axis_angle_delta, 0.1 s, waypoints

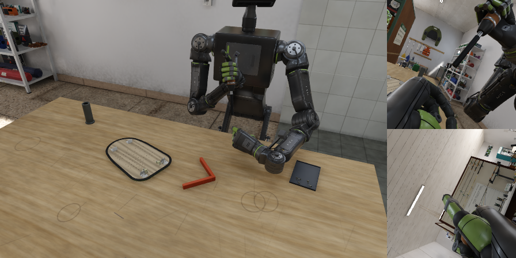R 374 47 396, 61 64 48, 63 -75 21, 0, tips 66 95 80, 21 32 67, 6 29 60, -11 27 59, -29 44 74. L 379 77 116, -87 -43 -26, -28 85 -45, 0, tips 18 -40 105, 19 -53 107, 7 -44 66, -10 -42 59, -22 -41 54. Base. Camera 1330 256 728, -78 -32 -54, -38 93 0

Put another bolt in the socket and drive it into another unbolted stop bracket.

right position: -0.1 0.1 0.1; rotation: -0.91 -0.19 0.38 0.2; thumb: -0.2 0.0 0.2; index: 0.0 0.1 -0.4; middle: -0.1 0.4 0.0; ring: 0.0 0.3 -0.4; little: 0.0 0.1 -0.1
left position: 5.0 -1.1 -0.4; rotation: 0.29 0.44 0.85 26.9; thumb: 0.0 -0.2 -0.1; index: 0.0 0.1 -0.1; middle: 0.0 0.0 -0.1; ring: 0.0 -0.1 -0.1; little: 0.1 0.0 -0.1
base: 0.0 0.0 0.0
